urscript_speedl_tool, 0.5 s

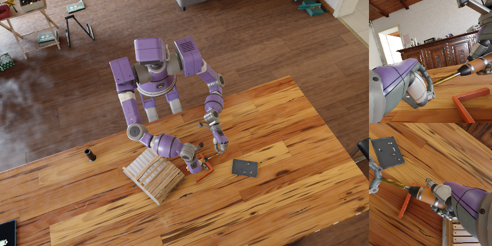R -50 1553 706, -12 83 54, 36 54 -76, 0, tips 63 97 79, 21 35 82, 6 27 64, -11 28 57. L 93 1545 758, -5 76 -65, -56 52 65, 0, tips 18 -40 107, 20 -52 108, 7 -45 62, -10 -43 56. Base. Camera 2397, -6 84 53, 100 7 0

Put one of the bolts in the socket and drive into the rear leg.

speedl(in_tool([0.000, 0.000, 0.000, 0.00, 0.00, 0.00]), a=5) # right
rq_move(255) # right
set_thumb([0.000, 0.000, 0.000]) # right
set_index([0.000, 0.000, 0.000]) # right
set_middle([0.000, 0.000, 0.000]) # right
set_ring([0.000, 0.000, 0.000]) # right
speedl(in_tool([0.013, 0.000, 0.000, 0.00, 0.00, 0.00]), a=5) # left
rq_move(255) # left
set_thumb([0.000, 0.000, 0.000]) # left
set_index([0.000, 0.000, 0.000]) # left
set_middle([0.000, 0.000, 0.000]) # left
set_ring([0.000, 0.000, 0.000]) # left
set_base([0.000, 0.000, 0.000])
